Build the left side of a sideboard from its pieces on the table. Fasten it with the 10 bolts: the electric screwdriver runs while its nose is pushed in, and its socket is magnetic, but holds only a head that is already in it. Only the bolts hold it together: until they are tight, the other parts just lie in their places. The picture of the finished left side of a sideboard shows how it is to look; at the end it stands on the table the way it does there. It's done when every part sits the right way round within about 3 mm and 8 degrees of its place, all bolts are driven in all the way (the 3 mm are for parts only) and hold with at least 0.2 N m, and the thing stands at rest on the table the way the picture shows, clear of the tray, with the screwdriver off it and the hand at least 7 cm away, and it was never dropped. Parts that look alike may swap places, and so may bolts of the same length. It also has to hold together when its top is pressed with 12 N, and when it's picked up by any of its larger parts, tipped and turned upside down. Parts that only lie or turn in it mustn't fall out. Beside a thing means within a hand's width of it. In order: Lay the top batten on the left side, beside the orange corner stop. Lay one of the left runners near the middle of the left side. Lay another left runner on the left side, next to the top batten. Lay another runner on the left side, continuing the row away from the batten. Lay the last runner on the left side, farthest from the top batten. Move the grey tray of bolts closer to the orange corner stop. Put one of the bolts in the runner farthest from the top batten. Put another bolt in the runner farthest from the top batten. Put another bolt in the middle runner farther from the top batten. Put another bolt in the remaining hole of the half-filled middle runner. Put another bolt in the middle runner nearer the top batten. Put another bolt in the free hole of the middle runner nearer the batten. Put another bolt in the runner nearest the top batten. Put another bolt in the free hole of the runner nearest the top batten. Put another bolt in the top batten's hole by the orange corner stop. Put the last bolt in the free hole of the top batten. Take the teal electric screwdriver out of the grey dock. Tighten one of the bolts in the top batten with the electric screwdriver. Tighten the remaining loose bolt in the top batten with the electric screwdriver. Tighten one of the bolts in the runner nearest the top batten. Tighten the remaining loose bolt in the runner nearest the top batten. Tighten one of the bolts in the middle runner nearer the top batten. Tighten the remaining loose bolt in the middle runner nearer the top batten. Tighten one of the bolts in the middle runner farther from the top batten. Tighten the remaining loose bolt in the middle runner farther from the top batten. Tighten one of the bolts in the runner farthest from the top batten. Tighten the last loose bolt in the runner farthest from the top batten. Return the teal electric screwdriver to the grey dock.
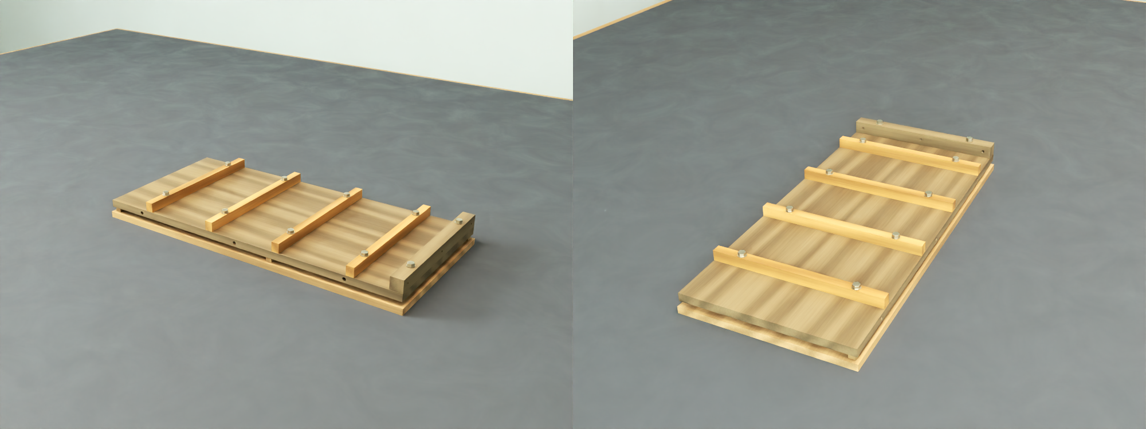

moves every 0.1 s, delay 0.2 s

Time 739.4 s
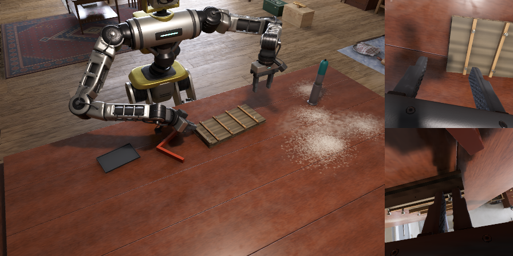C540 R499712503562566542447497584011e393674488 L572684532500600500410500457060e590644600

hold
hold
hold
hold
hold
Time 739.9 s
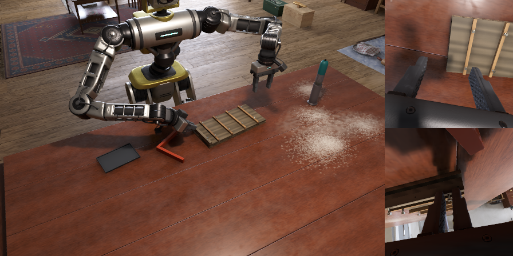C540 R499712503562566542447497584011e393674488 L572684532500600500410500457060e590644600

hold
hold
hold
hold
hold
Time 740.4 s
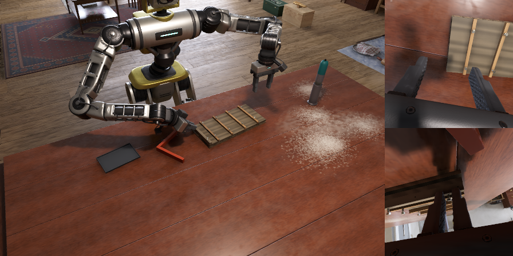C540 R499712503562566542447497584011e393674488 L572684532500600500410500457060e590644600

hold
hold
hold
hold
hold
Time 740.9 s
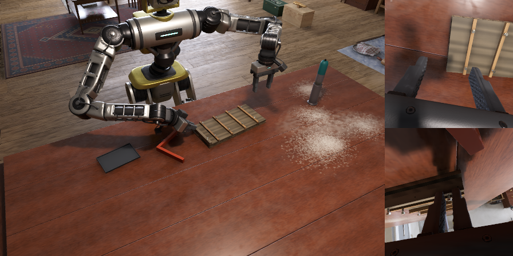C540 R499712503562566542447497584011e393674488 L572684532500600500410500457060e590644600

hold
hold
hold
hold
hold
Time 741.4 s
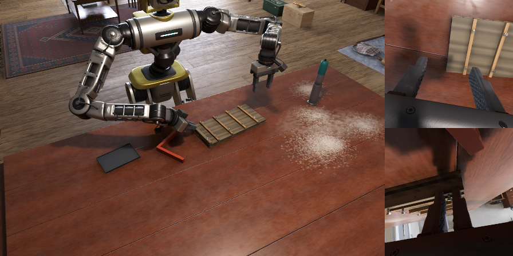C540 R499712503562566542447497584011e393674488 L572684532500600500410500457060e590644600

hold
hold
hold
hold
hold
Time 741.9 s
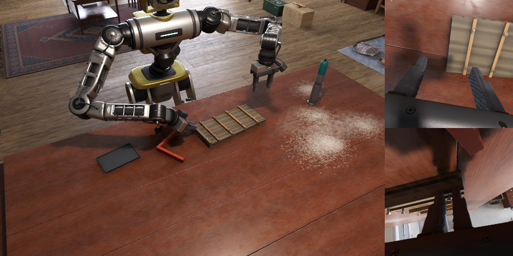C540 R499712503562566542447497584011e393674488 L572684532500600500410500457060e590644600

hold
hold
hold
hold
hold
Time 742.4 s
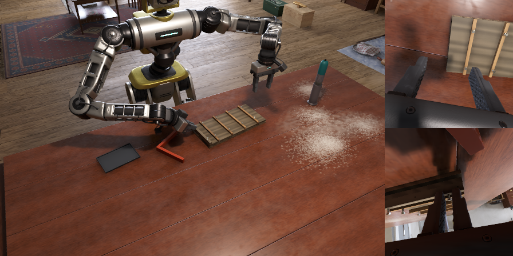C540 R499712503562566542447497584011e393674488 L572684532500600500410500457060e590644600

hold
hold
hold
hold
hold
